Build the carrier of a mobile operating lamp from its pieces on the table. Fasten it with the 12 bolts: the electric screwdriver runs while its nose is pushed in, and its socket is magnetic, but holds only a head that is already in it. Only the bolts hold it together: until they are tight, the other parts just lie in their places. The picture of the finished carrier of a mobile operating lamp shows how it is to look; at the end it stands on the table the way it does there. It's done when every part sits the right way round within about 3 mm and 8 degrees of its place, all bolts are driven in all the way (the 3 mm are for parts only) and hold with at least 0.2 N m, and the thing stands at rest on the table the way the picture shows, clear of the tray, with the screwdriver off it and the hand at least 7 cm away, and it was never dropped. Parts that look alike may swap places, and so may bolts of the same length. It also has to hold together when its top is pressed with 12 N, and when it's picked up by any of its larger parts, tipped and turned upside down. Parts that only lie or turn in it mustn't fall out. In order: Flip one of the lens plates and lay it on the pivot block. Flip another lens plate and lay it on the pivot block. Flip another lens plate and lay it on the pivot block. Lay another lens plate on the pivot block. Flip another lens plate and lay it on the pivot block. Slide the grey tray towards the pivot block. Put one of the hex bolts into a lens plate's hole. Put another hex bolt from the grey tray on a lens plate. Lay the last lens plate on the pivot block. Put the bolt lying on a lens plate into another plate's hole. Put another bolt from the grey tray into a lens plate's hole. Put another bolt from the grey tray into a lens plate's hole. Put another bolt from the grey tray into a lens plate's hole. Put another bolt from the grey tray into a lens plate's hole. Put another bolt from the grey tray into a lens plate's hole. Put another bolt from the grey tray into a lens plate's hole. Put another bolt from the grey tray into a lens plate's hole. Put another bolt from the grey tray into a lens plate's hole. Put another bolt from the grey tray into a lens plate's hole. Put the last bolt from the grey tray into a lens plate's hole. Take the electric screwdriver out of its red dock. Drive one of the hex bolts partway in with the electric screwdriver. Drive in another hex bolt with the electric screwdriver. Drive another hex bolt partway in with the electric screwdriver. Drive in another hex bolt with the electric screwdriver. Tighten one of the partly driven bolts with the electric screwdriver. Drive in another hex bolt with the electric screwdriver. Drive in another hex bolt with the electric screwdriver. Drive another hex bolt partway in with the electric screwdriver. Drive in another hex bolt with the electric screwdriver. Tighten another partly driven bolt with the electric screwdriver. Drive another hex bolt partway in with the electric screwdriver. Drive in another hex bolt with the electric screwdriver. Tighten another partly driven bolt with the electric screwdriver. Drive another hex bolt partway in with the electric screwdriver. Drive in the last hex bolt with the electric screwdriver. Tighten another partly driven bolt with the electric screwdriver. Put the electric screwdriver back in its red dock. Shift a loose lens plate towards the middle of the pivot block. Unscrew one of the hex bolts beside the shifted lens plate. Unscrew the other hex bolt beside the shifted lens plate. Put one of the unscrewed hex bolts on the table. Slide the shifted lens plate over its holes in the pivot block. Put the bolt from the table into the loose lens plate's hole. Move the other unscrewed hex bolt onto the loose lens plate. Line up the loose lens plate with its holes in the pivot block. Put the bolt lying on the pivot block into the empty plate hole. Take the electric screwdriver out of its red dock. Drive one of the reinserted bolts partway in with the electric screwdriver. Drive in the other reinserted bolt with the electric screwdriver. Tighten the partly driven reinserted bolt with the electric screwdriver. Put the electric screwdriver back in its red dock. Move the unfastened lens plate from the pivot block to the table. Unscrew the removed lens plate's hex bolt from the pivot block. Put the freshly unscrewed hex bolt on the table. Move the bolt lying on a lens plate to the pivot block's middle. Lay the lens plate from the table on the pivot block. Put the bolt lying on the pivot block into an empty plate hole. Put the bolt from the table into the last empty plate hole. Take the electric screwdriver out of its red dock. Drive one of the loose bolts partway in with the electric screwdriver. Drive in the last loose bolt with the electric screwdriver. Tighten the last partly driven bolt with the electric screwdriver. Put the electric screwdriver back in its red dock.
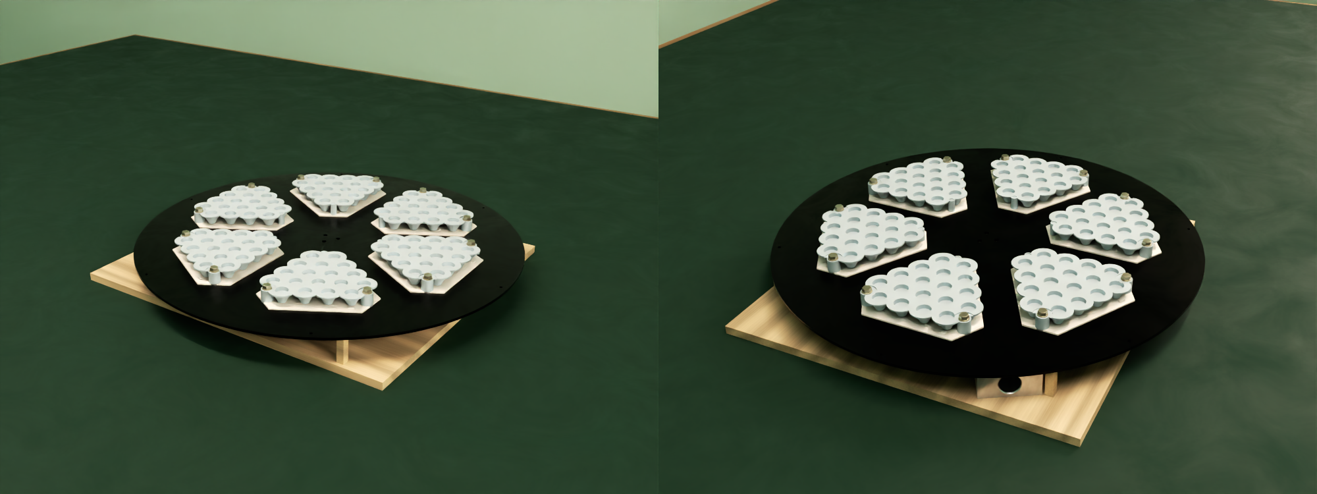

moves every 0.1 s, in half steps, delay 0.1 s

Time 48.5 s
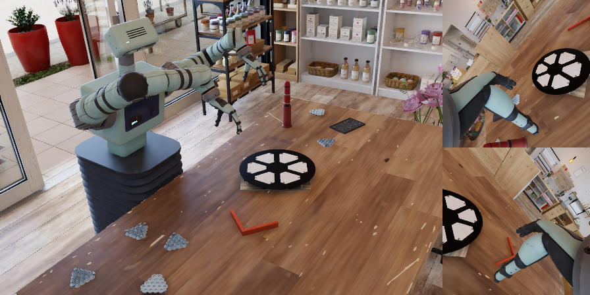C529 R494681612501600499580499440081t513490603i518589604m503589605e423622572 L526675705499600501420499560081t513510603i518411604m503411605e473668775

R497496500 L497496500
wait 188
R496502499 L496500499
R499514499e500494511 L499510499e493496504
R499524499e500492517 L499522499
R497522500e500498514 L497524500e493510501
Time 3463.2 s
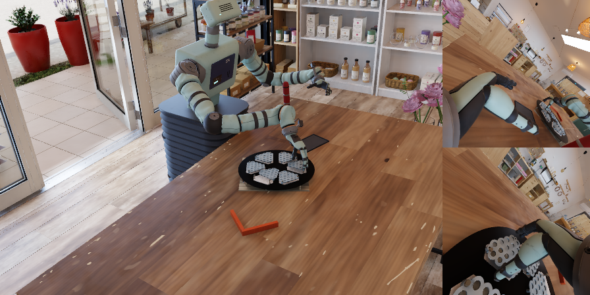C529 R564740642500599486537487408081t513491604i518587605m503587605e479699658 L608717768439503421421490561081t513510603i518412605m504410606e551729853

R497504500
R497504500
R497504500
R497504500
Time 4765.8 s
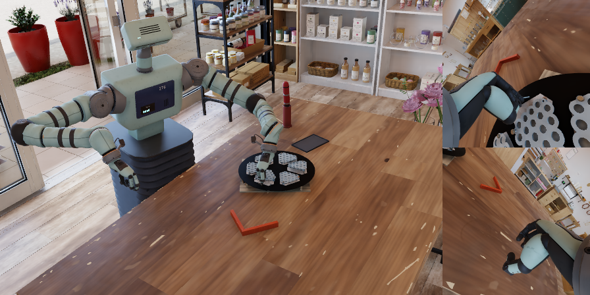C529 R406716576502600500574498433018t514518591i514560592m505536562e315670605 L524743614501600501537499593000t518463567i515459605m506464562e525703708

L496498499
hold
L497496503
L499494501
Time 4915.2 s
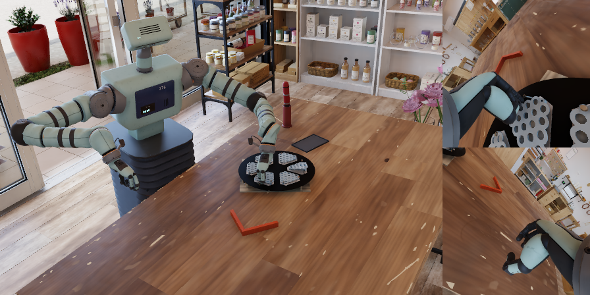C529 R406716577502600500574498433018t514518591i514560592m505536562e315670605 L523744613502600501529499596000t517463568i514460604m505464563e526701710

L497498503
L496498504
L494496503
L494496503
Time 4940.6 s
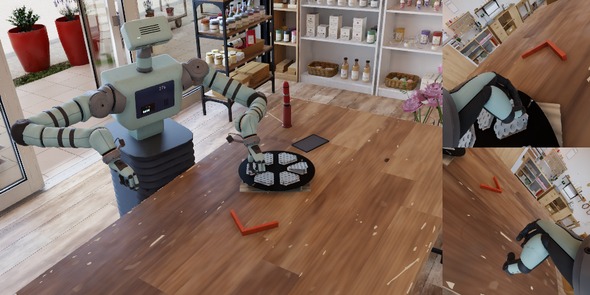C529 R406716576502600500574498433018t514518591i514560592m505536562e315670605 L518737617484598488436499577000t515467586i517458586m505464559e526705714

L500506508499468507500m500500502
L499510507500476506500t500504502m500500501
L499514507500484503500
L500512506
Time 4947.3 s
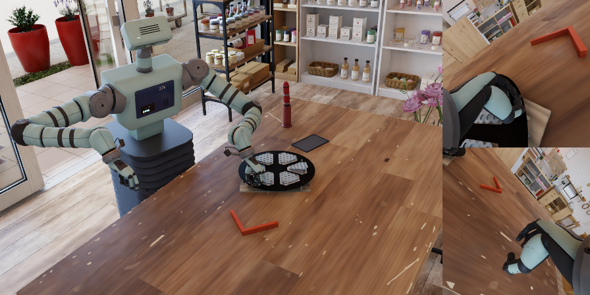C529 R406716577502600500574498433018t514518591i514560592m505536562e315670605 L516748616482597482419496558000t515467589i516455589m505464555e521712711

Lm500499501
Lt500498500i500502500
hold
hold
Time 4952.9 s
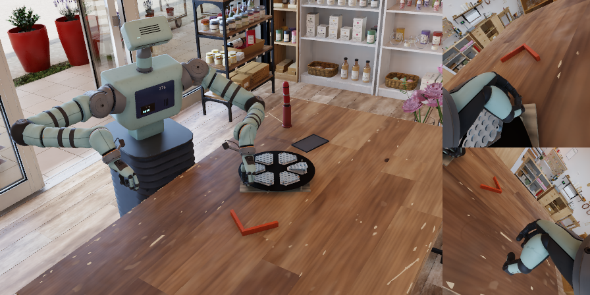C529 R406716576502600500574498433018t514518591i514560592m505536562e315670605 L507745613476597494463496593000t515466590i516455591m505463557e524706711

L486496500500524500500
L484496498500524500500
L486498500500524500500
L486498500500524500500
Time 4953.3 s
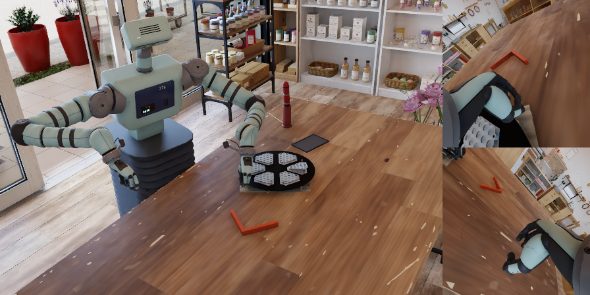C529 R406716576502600500574498433018t514518591i514560592m505536562e315670605 L504746612475597499481496598000t515466590i516455591m505463557e524705710

L486496500500524500500
L486496500500524500500
L484498501499524501500
L487498501500524503500
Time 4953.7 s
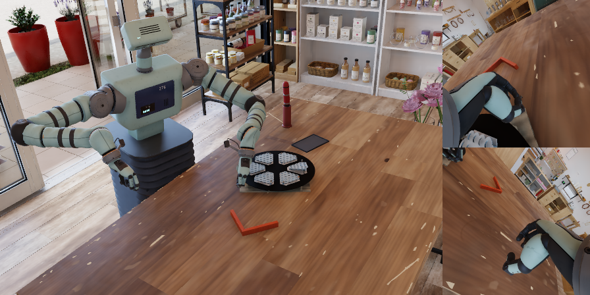C529 R406716576502600500574498433018t514518591i514560592m505536562e315670605 L500746611476597504500496600000t515466590i516455591m505463557e524705707

L487498498500526500500
L487498498500526500500
L486498500500524500500
L486498500500524500500
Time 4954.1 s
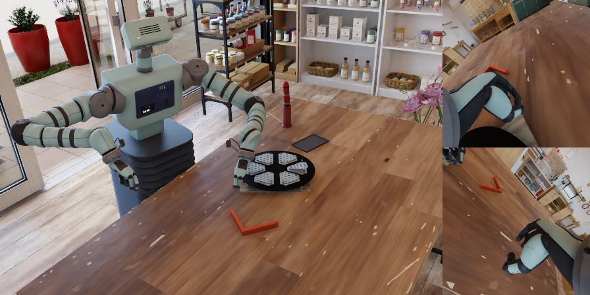C529 R406716576502600500574498433018t514518591i514560592m505536562e315670605 L497746611476597509519496598000t515466590i516455591m505463557e523704704

L486498500500524500500
L486498500500524500500
L486498500500524500500
L489498500500524500500
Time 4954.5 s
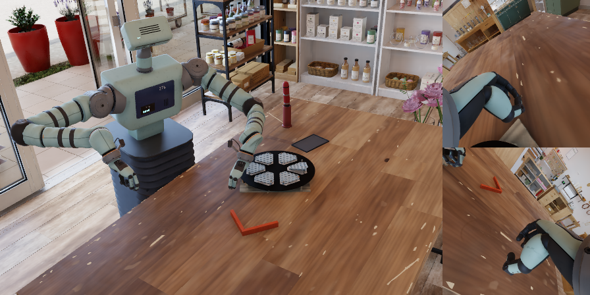C529 R406716576502600500574498433018t514518591i514560592m505536562e315670605 L494746610479597514537495593000t515466590i516455591m505463557e521704700

L489496500500524500500
L486496500500524500500
L486496500500522500500
L486498500500520500500
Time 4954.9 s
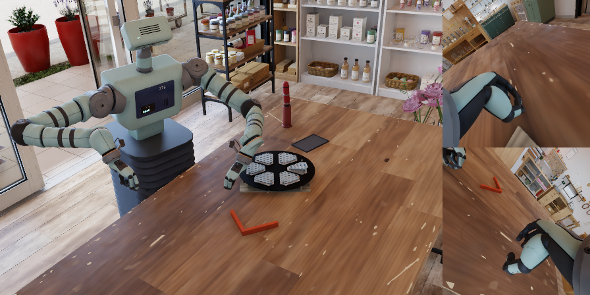C529 R406716576502600500574498433018t514518591i514560592m505536562e315670605 L490746610481597517554495584000t515466590i516455591m505463557e518703695

L492506500500516500500
L494514500500512500500
L499516501
L500516503
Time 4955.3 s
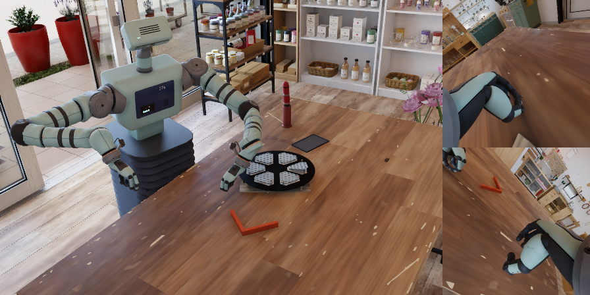C529 R406716576502600500574498433018t514518591i514560592m505536562e315670605 L489749609483597520563495577000t515466590i516455591m505463557e516704692

L499514504
L499508504
hold
hold
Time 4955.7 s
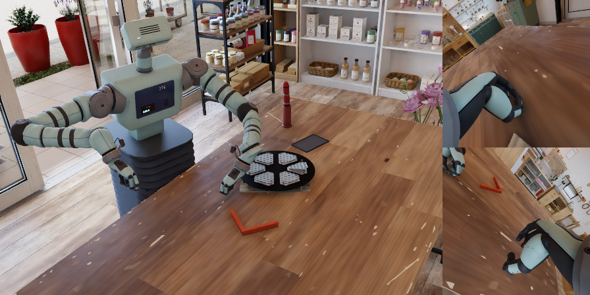C529 R406716576502600500574498433018t514518591i514560592m505536562e315670605 L488752609483597520563495578000t515466590i516455591m505463557e515706692

hold
Li500501500
hold
Lt500498499
hold
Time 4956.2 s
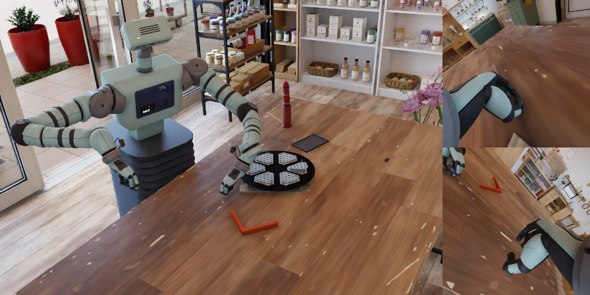C529 R406716576502600500574498433018t514518591i514560592m505536562e315670605 L488752609483597520563495578000t515466590i516455591m505463557e515706692

Li500502499
L500498503
L500500503
L500502503
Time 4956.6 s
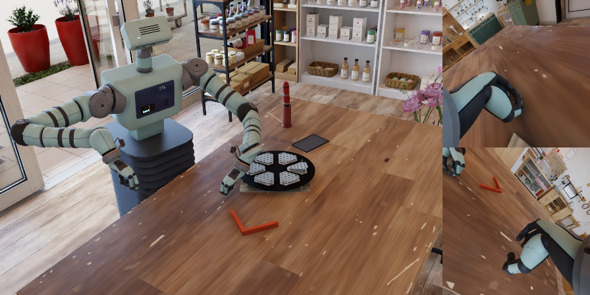C529 R406716576502600500574498433018t514518591i514560592m505536562e315670605 L488752609483597520563495578000t515466590i516455591m505463557e515706692

L500504503
L500504503
L500504503
L500504503
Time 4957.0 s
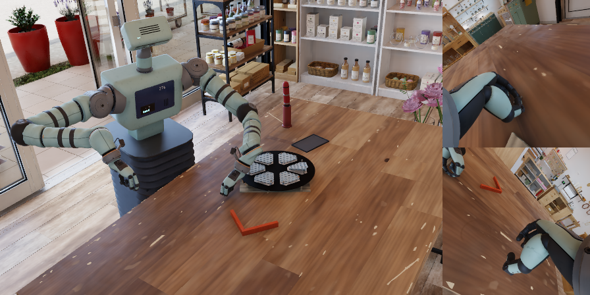C529 R406716576502600500574498433018t514518591i514560592m505536562e315670605 L488753609483597520563495578000t515466590i516455591m505463557e514706692

L500504503
L500504503
L500506503
L500496503
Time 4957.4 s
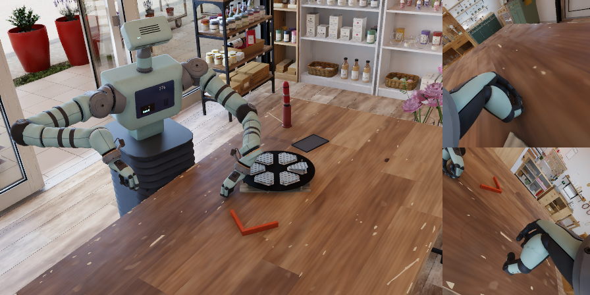C529 R406716577502600500574498433018t514518591i514560592m505536562e315670605 L488755609483597519563495578000t515466590i516455591m505463557e514707692

hold
hold
hold
hold
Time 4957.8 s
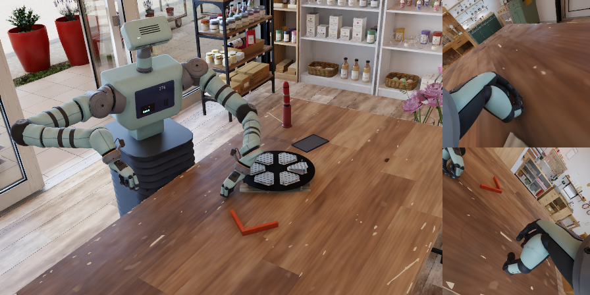C529 R406716576502600500574498433018t514518591i514560592m505536562e315670605 L488754609483597520563495578000t515466590i516455591m505463557e514707692

hold
hold
Lt500499499i500501499
Lt500499500i500501500
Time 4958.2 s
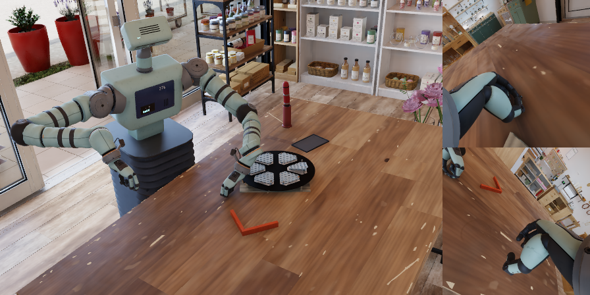C529 R406716576502600500574498433018t514518591i514560592m505536562e315670605 L488754609483597520563495578000t515466590i516455591m505463557e514707692

Lt500501500i500499500
Lt500502500i500498500
Lt500503500i500497500
Lt500503500i499496500m500500502
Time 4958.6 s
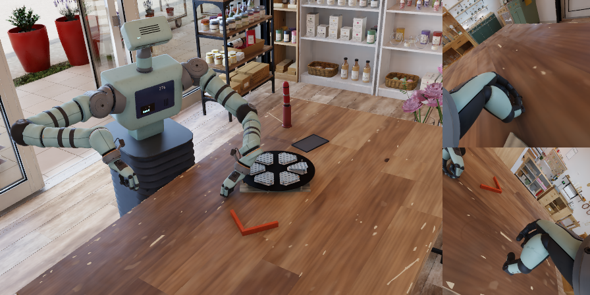C529 R406716576502600500574498433018t514518591i514560592m505536562e315670605 L488754609483597520563495578000t515467590i516454591m505463557e514707692

Lt500503500m500501503
Lm500501503
Lm500501503
Lm500500502
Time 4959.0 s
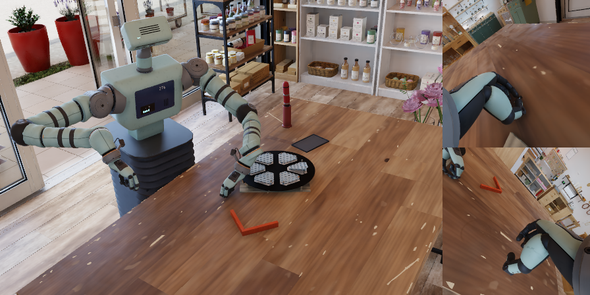C529 R406716576502600500574498433018t514518591i514560592m505536562e315670605 L488754609483597520563495578000t515470590i515450591m505464561e514707692

hold
Lm500499501
Lt500503500i500497500
L499496501
L499494501
hold
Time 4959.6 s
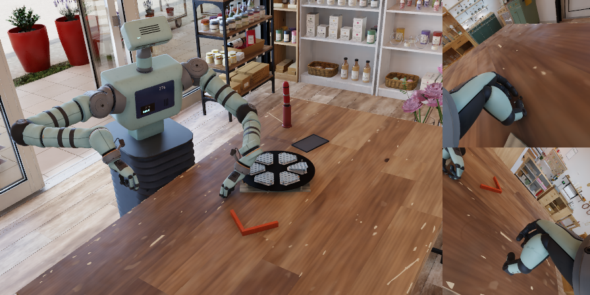C529 R406716576502600500574498433018t514518591i514560592m505536562e315670605 L488754609483597520563495578005t515473590i515448591m505463562e514707692

L500494503
L504490501
L507486499
L509478497
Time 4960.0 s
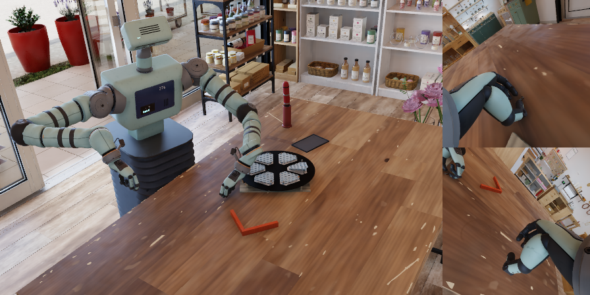C529 R406716576502600500574498433018t514518591i514560592m505536562e315670605 L489753609483597520563495578005t515473590i515447591m505463562e514706692

L510474496
L509478497
L504484499
hold
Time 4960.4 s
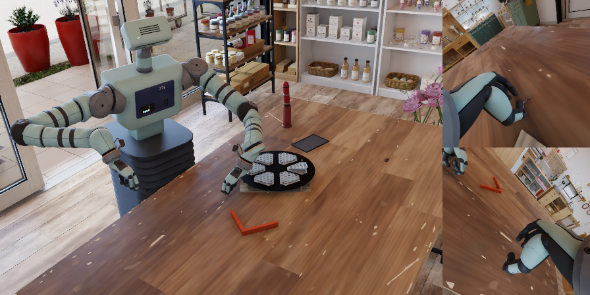C529 R406716576502600500574498433018t514518591i514560592m505536562e315670605 L491749607483597520563495578005t515473590i515447591m505463562e515704691

hold
hold
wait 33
L500488503
L500476503
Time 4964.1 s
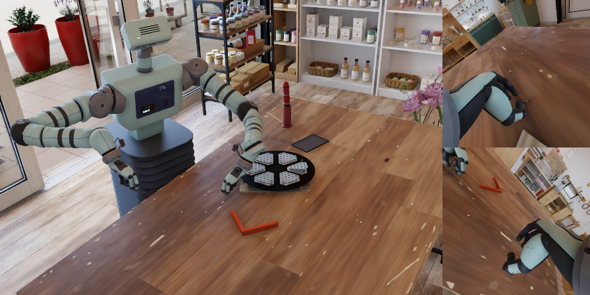C529 R406716576502600500574498433018t514518591i514560592m505536562e315670605 L491748607483597520563495578005t515473590i515447591m505463562e515703691

L503460506499498499500
L506446511499494499500
L514448520499486499500
L524462530499476496500
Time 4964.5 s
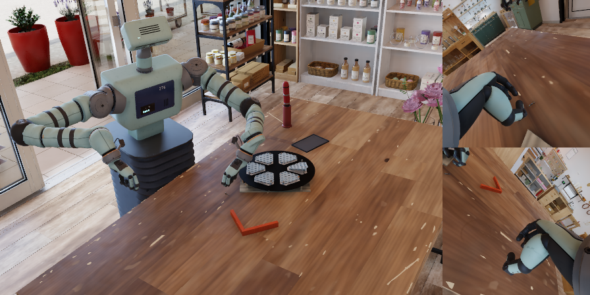C529 R406716576502600500574498433018t514518591i514560592m505536562e315670605 L492738609484597518558495581005t515473590i515447591m505463562e520699694

L531476537499470496500
L535482541497466497500
L535482541496466496500
L535484541497466494500
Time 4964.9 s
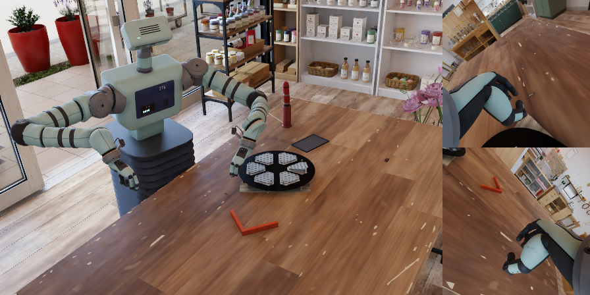C529 R406716577502600500574498433018t514518591i514560592m505536562e315670605 L500734618484598511536495593005t515473590i515447591m505463562e528697708

L534486540497466494500
L532486539497466494500
L532486539497466494500
L532488541497466494500
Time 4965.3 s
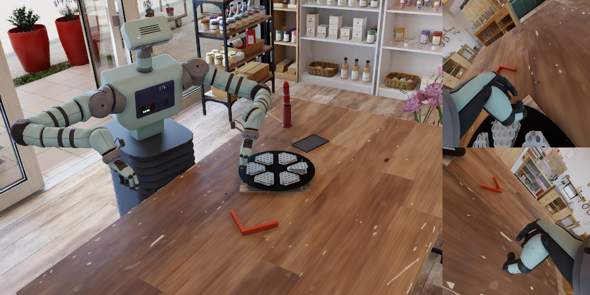C529 R406716576502600500574498433018t514518591i514560592m505536562e315670605 L508731626487599505509497600005t515473590i515447591m505463562e532694721

L532486541500466494500
L531484540500466494500
L532484539501466493500
L534484540503466494500
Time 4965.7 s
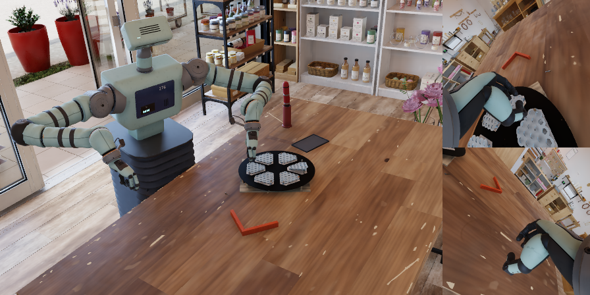C529 R406716577502600500574498433018t514518591i514560592m505536562e315670605 L516728635491600501482497598005t515473590i515447591m505463562e534690731

L534484540503466494500
L532484541501466493500
L532486541501466493500
L534488540503466494500
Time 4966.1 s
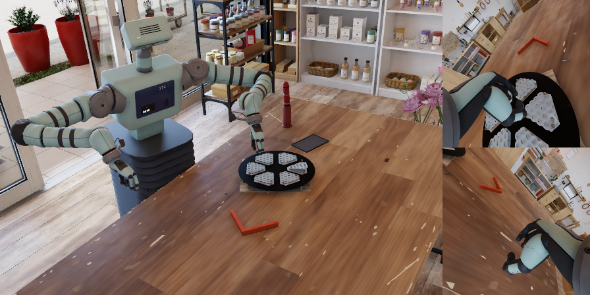C529 R406716577502600500574498433018t514518591i514560592m505536562e315670605 L524725644495600500457498590005t515473590i515447591m505463562e535684739

L535488539503466494500
L532488536501468493500
L525490529503474494500
L518492521501480496500
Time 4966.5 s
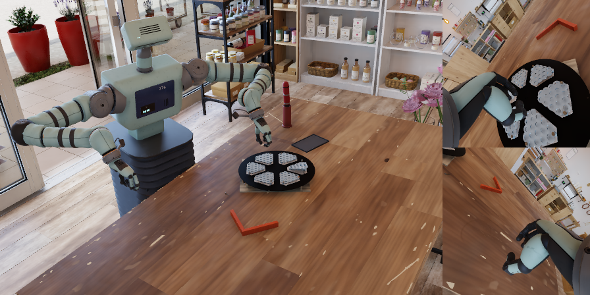C529 R406716577502600500574498433018t514518591i514560592m505536562e315670605 L531723652499600501436499577005t515473590i515447591m505463562e536680743

L510494513501488496500
L504496504501496499500
L501496501
hold
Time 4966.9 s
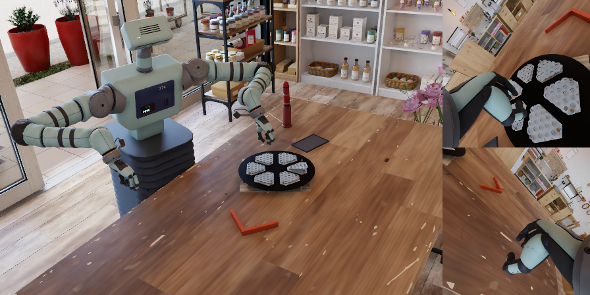C529 R406716577502600500574498433018t514518591i514560592m505536562e315670605 L533723653500600501432499574005t515473590i515447591m505463562e536679744

hold
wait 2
B500497501
B500490503
B501481506
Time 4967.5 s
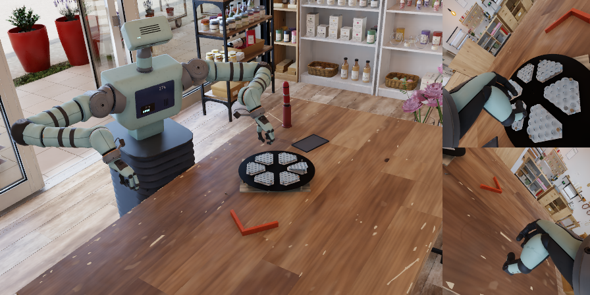C529 R406716576502600499574498433018t514518591i514560592m505536562e314670603 L532723653500600501432499573005t515473590i515447591m505463562e534679743

B501473508
B501466510
B501458512
B501451514
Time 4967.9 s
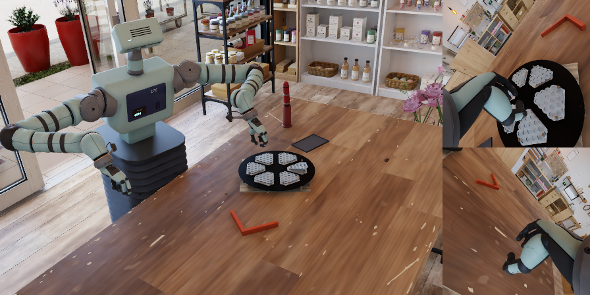C529 R398716566502600500576498435018t514518591i514560592m505536562e306670591 L522723648500600501430499571005t515473590i515447591m505463562e521679737

B502446516
B502442518
B502438519
B503434520
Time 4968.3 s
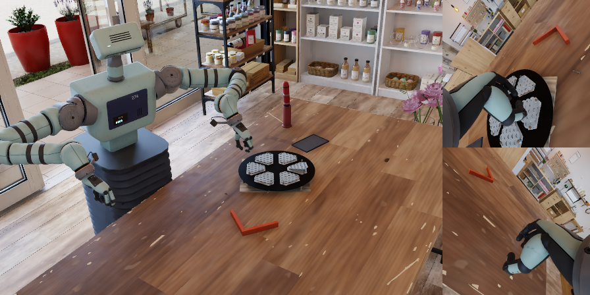C529 R387716550502600500580498439018t514518591i514560592m505536562e293670570 L505723638500600501426499567005t515473590i515447591m505463562e500679728

B503432520
B503432520
B503432520
B502432520
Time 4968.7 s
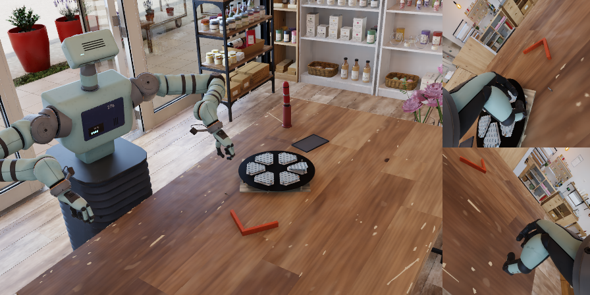C529 R374716529502600500583498445018t514518591i514560592m505536562e279670543 L487723624500600501422499563005t515473590i515447591m505463562e476679714

B502435520
B502439519
B502443517
B502449515
